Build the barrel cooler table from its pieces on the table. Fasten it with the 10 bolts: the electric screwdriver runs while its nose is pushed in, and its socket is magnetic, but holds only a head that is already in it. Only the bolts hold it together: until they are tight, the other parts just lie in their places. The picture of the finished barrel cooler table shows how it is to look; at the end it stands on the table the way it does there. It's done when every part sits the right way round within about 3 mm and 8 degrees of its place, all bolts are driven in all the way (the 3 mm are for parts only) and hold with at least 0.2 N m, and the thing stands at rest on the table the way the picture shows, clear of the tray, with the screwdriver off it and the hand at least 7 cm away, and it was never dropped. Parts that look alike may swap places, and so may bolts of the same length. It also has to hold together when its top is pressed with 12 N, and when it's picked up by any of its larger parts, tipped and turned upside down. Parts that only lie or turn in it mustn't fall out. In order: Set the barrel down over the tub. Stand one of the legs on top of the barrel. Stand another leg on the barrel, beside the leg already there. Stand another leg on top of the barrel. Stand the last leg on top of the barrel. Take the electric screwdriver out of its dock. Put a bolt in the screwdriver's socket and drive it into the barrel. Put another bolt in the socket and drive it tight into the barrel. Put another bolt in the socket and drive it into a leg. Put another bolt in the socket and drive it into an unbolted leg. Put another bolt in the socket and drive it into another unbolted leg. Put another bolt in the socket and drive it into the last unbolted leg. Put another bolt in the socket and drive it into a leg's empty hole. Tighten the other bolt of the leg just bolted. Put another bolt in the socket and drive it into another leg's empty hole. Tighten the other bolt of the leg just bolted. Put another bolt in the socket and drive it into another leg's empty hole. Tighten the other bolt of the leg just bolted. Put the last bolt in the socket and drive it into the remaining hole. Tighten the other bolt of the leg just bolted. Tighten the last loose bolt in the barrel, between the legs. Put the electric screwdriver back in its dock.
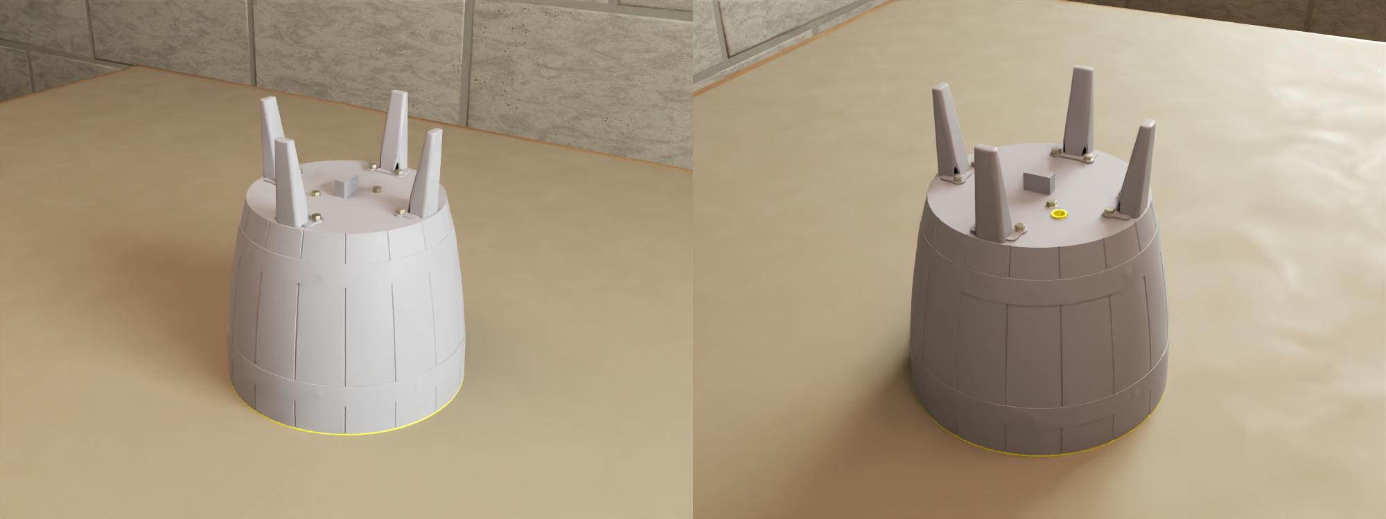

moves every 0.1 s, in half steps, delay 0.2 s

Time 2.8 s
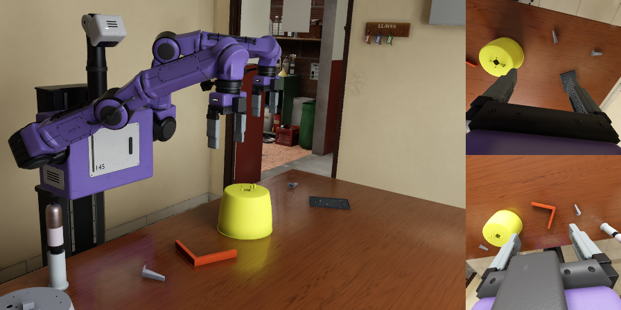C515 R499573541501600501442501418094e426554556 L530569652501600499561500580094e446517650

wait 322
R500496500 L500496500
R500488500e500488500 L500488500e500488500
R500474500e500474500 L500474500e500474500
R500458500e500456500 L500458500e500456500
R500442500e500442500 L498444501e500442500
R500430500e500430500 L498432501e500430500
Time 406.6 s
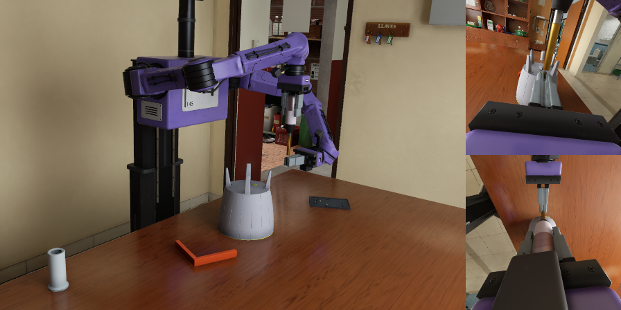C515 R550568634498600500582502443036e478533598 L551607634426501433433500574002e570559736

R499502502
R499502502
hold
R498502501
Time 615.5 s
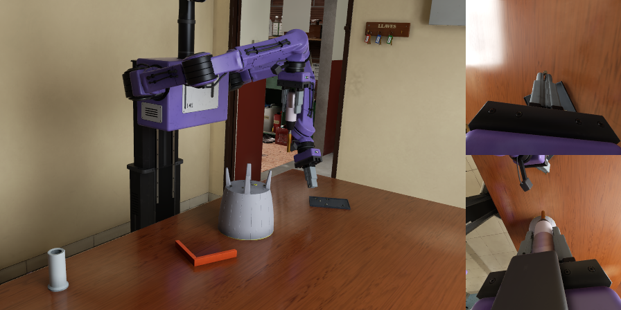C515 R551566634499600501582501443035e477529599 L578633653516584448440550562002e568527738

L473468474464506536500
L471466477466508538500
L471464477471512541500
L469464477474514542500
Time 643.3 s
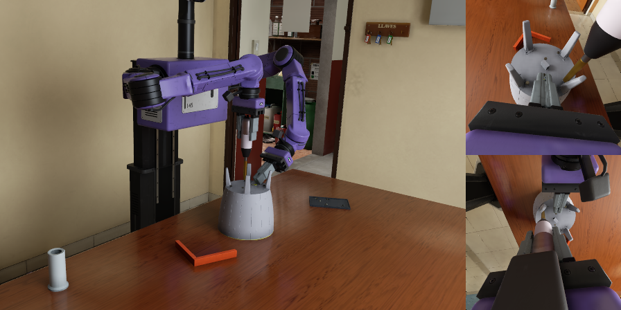C515 R514586616499600501582501443036e443544574 L526617610440558445433501574002e553526698

hold
hold
hold
hold
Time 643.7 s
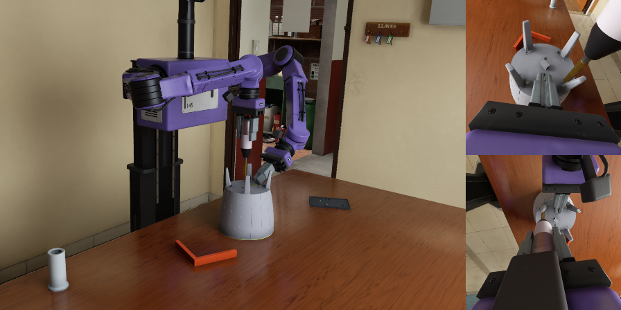C515 R514586616499600501582501443036e443544574 L526617610440558445433501574002e553526698

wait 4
R502500499
hold
R500502500
R500502500
hold
R499504498
hold
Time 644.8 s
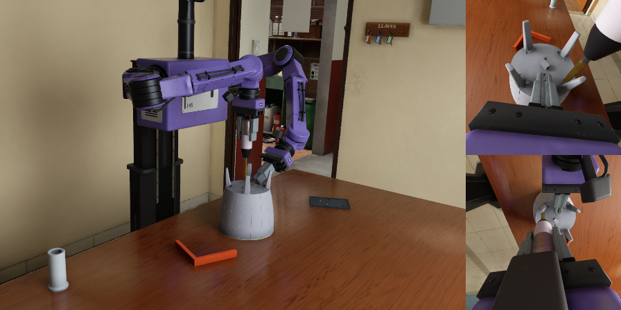C515 R514586616499600501582501443036e443544574 L526617610440558445433501574002e553526698

hold
R500504500
R498504501
R496504501
R494504502
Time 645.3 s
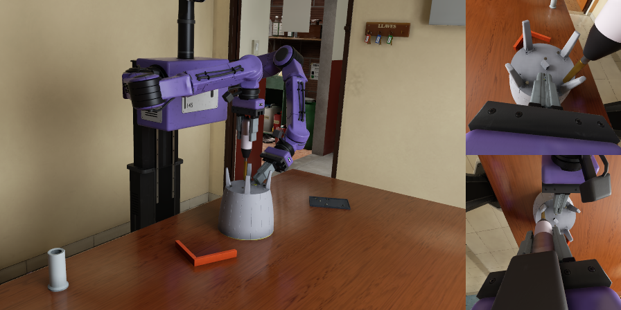C515 R514586616499600501582501443036e443544574 L526617610440558445433501574002e553526698

R495504503
R495504503
hold
R498504501
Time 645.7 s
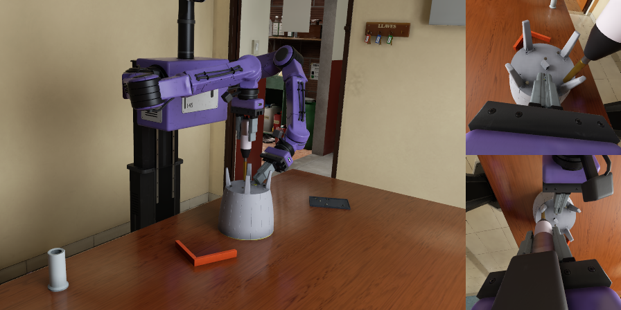C515 R514586616500600500582500443036e443544574 L526617610440558445433501574002e553526698

R501504498
R503504497
hold
hold
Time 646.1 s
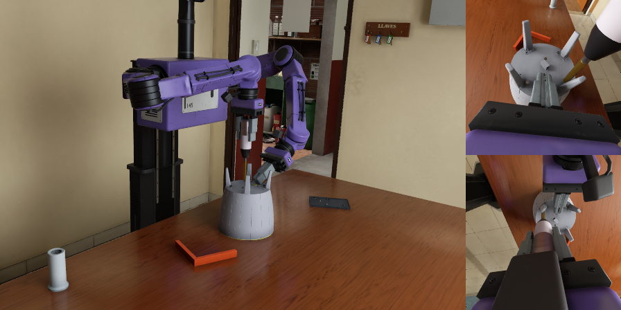C515 R514586616500600500582500443036e443544574 L526617610440558445433501574002e553526698

R502502499
hold
hold
hold
hold
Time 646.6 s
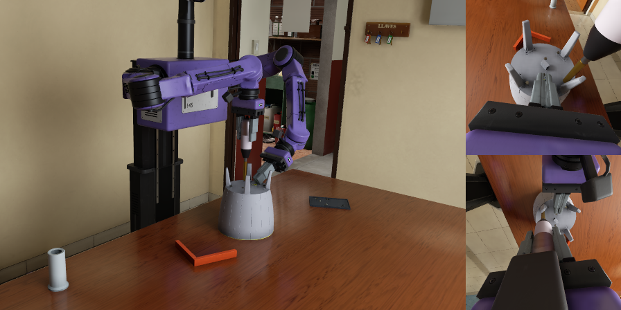C515 R514586616499600500582501443036e443544574 L526617610440558445433501574002e553526698

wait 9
R501504498
R501506498
R501508498
R501510498
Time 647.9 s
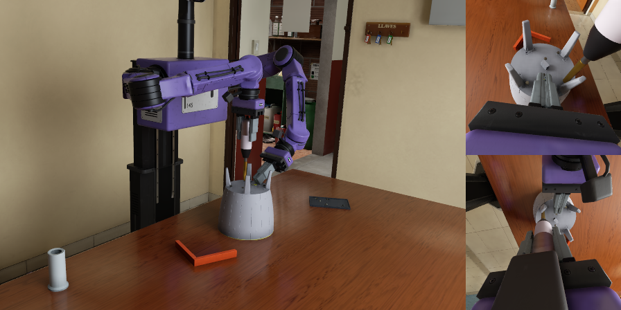C515 R514586616499600501582501443036e443544574 L526617610440558445433501574002e553526698

hold
hold
hold
hold
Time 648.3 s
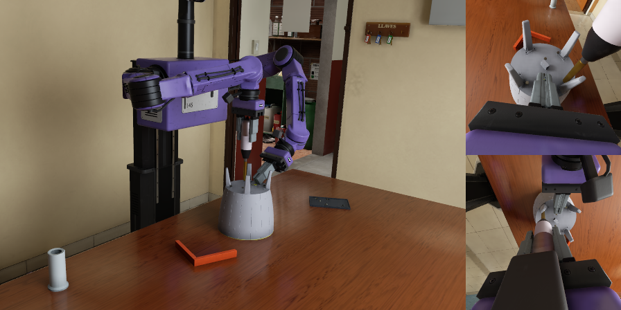C515 R514587616499600501582501443036e443545574 L526617610440558445433501574002e553526698

hold
hold
hold
hold
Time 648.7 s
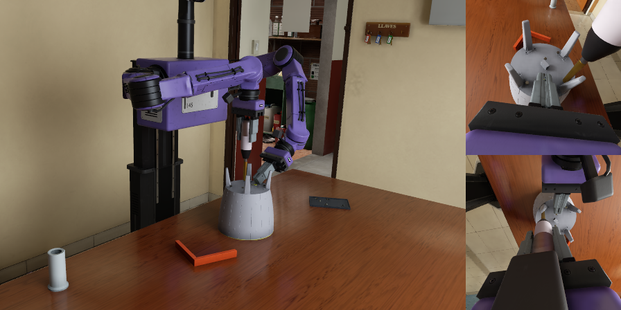C515 R514587616499600501582501443036e443545574 L525617610440558445433501574002e553526698

hold
hold
hold
hold
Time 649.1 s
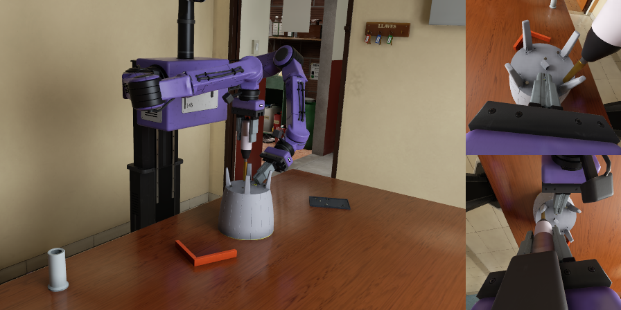C515 R514587616499600501582501443036e443545574 L525617610440558445433501574002e553526698

R502502499
R500500500
hold
R500500500
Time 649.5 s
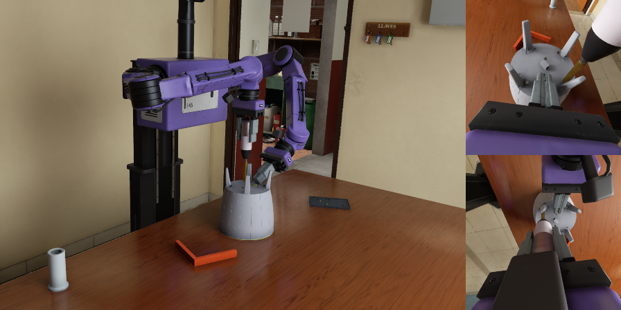C515 R514587616499600501582501443036e443544574 L525617610440558445433501574002e553526698

hold
hold
hold
hold
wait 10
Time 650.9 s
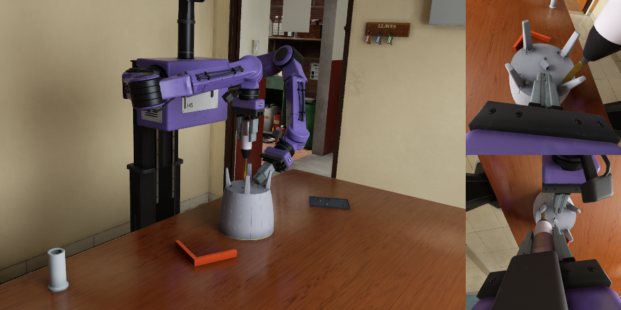C515 R514587616499600500582501443036e443544574 L526617610440558445433501574002e553526698

hold
R501500498
hold
R501498498
R500494500
R500492500
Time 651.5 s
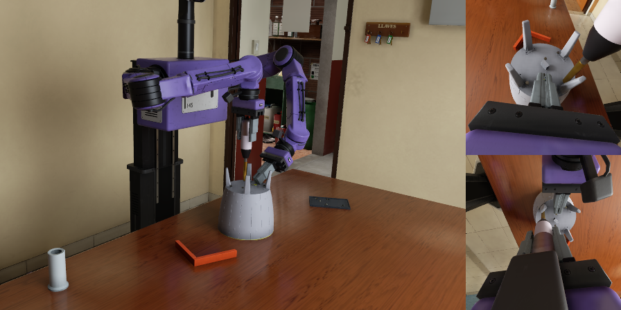C515 R514587616499600501582501443036e443544574 L526617610440558445433501574002e553526698

R500486500
R502482499
hold
hold
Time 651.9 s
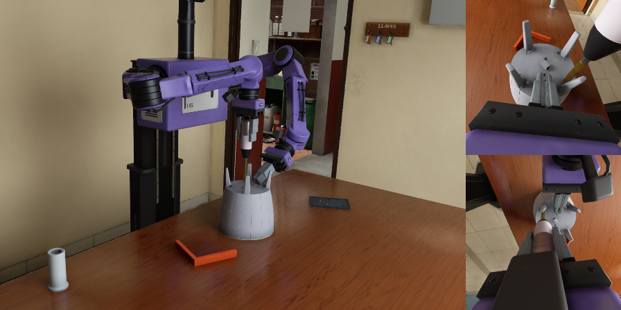C515 R514586616499600501582501443036e443544574 L526617610440558445433501574002e553526698

R500496500
hold
hold
hold
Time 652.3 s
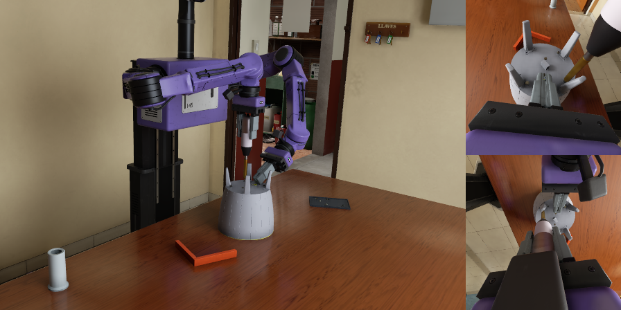C515 R514584616499600501582501443036e443543574 L526617610440558445433501574002e553526698

hold
hold
hold
hold
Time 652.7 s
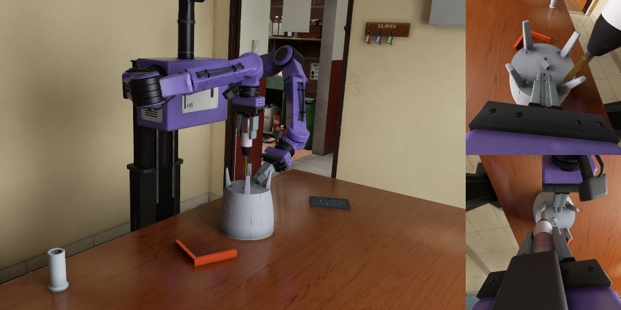C515 R514584616499600501582501443036e443543574 L526617610440558445433501574002e553526698

hold
hold
hold
hold
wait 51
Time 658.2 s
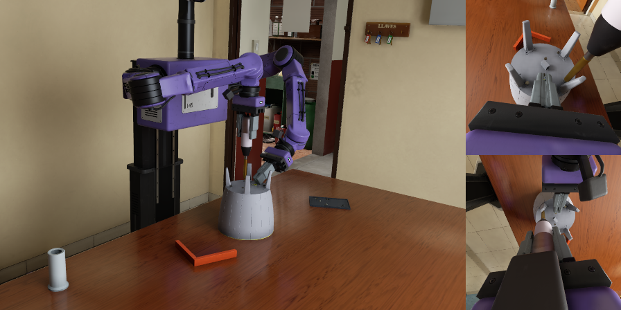C515 R514584616499600501582501443035e443543574 L526617610440558445433501574002e553526698

hold
hold
hold
hold
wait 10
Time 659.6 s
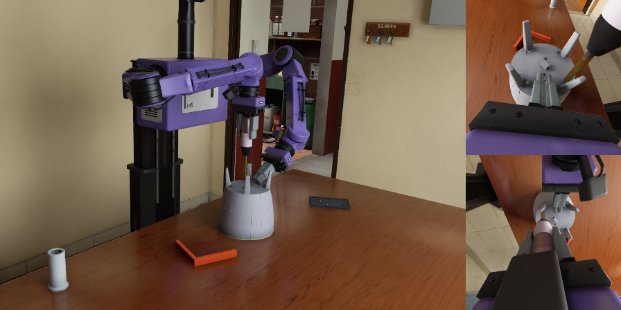C515 R514584616499600501582501443035e443543574 L526617610440558445433501574002e553526698

hold
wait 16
R499484498 L506494507
R497460495 L514474515
R497430497499500498500 L533456533
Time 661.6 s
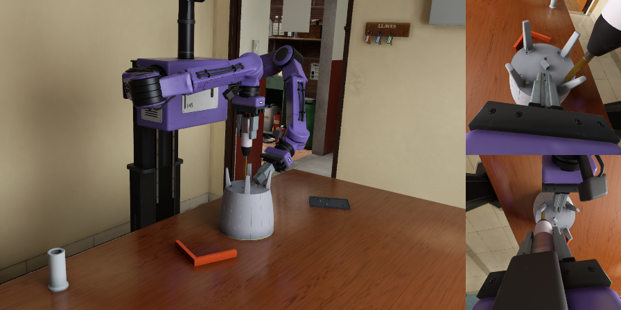C515 R514584616499600501582501443035e443543574 L526617610440558445433501574002e553526698

R502404499501498496500 L556442549
R526402514503496489500 L576442563506500500500
R563420529505496478500 L591446565515502502509e497450536
R594448544506496476500 L599450555528504503500
